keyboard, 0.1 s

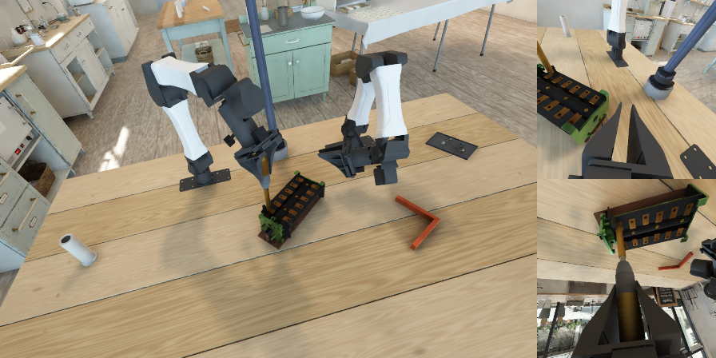R -62 461 480, 45 81 -38, 64 0 76, 30. L 114 547 648, -90 36 25, 29 4 96, 16. Camera 682, -8 70 71, 99 11 0

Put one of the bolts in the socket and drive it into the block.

R> x5
